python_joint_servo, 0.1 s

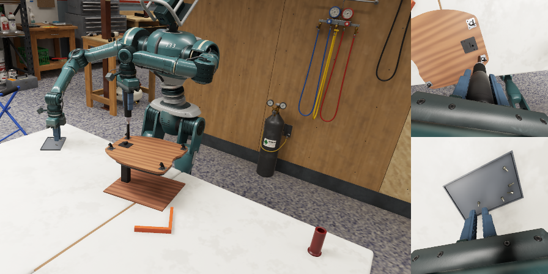R joints 61 53 -93 76 -102 61 87, 468 -366 47, 0 0 -100, -87 -50 0, 12. L joints 93 31 -86 100 -86 96 48, 450 99 339, 0 1 -100, -36 -93 -1, 35. Torso joints 486. Base. Camera 1405 1003 808, -80 -44 -41, -52 85 10
right.servo_j([1.068, 0.929, -1.618, 1.333, -1.776, 1.069, 1.512])
right.gripper.move(0.012)
left.servo_j([1.626, 0.533, -1.498, 1.738, -1.505, 1.669, 0.838])
left.gripper.move(0.035)
torso.move(0.486)
base.move(0.000, 0.000, 0.000)

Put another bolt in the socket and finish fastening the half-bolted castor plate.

right.servo_j([1.052, 0.913, -1.618, 1.304, -1.776, 1.053, 1.512])
left.servo_j([1.616, 0.534, -1.505, 1.740, -1.518, 1.660, 0.838])
left.gripper.move(0.020)
